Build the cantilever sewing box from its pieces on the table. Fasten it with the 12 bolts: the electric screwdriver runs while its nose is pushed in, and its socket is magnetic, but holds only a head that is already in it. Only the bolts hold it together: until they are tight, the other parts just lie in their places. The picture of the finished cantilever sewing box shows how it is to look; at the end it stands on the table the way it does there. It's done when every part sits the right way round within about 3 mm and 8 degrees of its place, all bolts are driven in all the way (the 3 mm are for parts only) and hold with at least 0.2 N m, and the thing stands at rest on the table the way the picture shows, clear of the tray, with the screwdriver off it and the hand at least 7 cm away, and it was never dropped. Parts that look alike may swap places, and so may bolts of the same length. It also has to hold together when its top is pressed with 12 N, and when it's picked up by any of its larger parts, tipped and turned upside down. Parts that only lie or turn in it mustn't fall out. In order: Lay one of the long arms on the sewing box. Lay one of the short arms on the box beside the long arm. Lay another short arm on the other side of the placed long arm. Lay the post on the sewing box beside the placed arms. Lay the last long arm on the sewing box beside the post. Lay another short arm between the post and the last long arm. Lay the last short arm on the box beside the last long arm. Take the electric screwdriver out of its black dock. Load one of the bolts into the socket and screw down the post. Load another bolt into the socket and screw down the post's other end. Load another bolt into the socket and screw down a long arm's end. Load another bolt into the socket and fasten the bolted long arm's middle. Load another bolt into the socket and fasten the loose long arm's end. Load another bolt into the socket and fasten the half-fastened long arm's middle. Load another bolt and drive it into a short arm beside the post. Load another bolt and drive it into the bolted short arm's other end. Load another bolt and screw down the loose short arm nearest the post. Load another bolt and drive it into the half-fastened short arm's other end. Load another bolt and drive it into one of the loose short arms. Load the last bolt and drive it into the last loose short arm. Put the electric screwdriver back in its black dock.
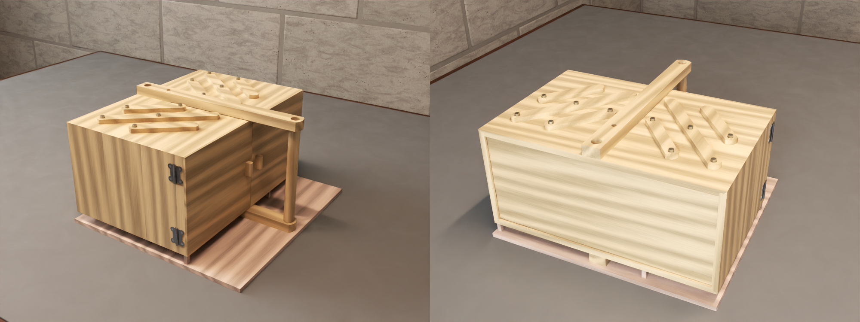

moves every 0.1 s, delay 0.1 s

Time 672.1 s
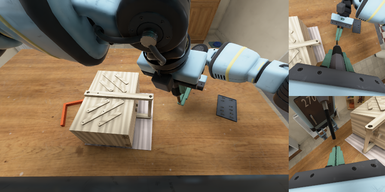C551 R536597318459547422416514552002e597553297 L521559305532590531585487449029e428519299

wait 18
L500500500
L502503502
L503507503
L504508503
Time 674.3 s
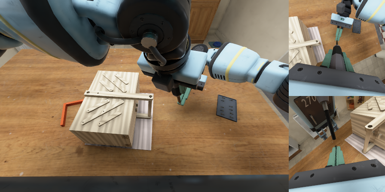C551 R536597318459547422416514552002e597553297 L521560306532590531585487449029e428519299

L503506502
R500499500 L502504501
L502503501
hold
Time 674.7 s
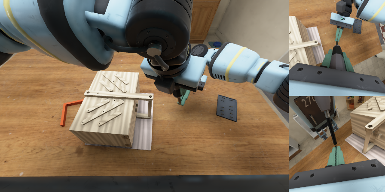C551 R536597318459547422416514552002e597553297 L523563307532590531585487449029e429521300

hold
hold
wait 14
L500501500
L501503501
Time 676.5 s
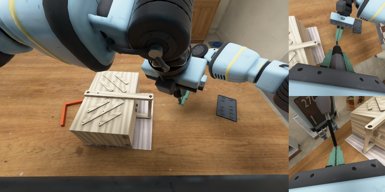C551 R536597318459547422416514552002e597553297 L523564307532590531585487449029e430522300

L502504502
L502505502
hold
R499498499
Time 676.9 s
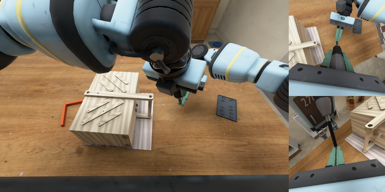C551 R536598318460548422416514552002e597553297 L524565308532590531585487448029e430522300

L501503501
hold
hold
L500503502
L501504502
